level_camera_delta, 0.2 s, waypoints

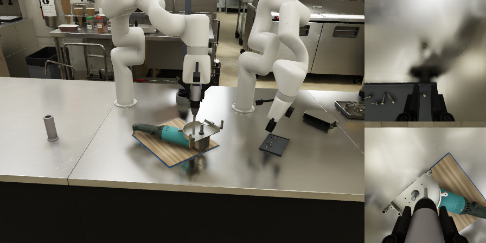R 61 415 966, 0 98 -18, -100 1 5, 38. L 422 615 1099, -17 98 11, 55 0 84, 15. Camera 674, 1 48 88, 100 -3 0

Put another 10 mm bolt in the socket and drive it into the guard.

R499507501500500500462 L500500500
